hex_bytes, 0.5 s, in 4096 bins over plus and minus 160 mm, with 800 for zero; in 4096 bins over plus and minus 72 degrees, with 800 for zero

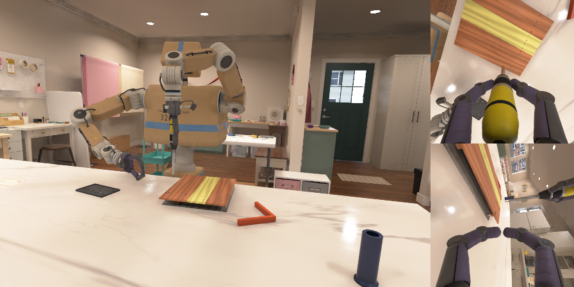R -280 285 1028, 81 14 -57, -2 -96 -27, 3, tips 0 -10 129, 0 9 129. L -150 145 962, 3 100 4, 31 3 -95, 25, tips 0 21 145, 0 -20 146. Base. Camera 378, 1 16 99, 100 -4 0

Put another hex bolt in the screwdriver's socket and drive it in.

6E77A968993797E284F3780080080080080080096BA018B67DC819BC9EC4800800800800800800800800800
